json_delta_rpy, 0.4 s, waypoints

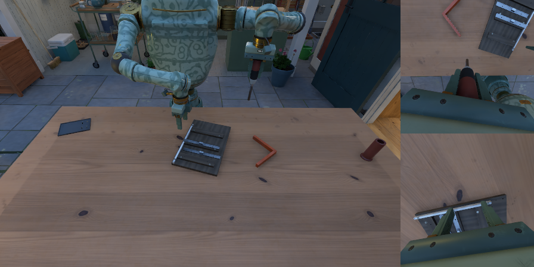R 485 23 86, 0 0 -100, -96 29 0, 62. L 412 335 297, 0 -1 -100, -22 -97 1, 32. Base. Camera 1191 106 690, -72 0 -69, -1 100 1

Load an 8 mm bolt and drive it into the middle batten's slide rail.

{"right": {"position": {"x": -18.4, "y": -154.2, "z": 4.8}, "rotation": {"roll": 0.1, "pitch": 0.1, "yaw": 0.0}}, "left": {"position": {"x": 16.9, "y": -159.9, "z": 8.0}, "rotation": {"roll": -0.1, "pitch": -0.1, "yaw": -1.0}, "grip": 0.20}, "base": {"forward": -0.3, "left": -0.2, "turn_left": 0.0}}
